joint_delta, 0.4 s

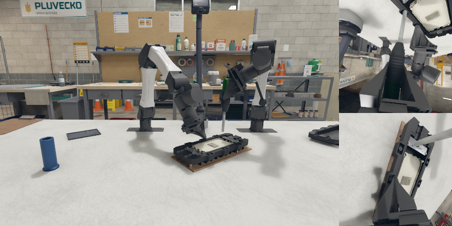R joints 35 10 116 33 71 58, 306 -20 55, 10 47 -88, 32 82 47, 2. L joints 26 -8 104 69 33 -76, 256 70 206, -24 -82 -52, 94 -32 8, 35. Camera 1019 -143 312, -97 -3 -22, -3 100 0

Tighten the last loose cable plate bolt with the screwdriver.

R500500500500500500501 L500500500500500500490
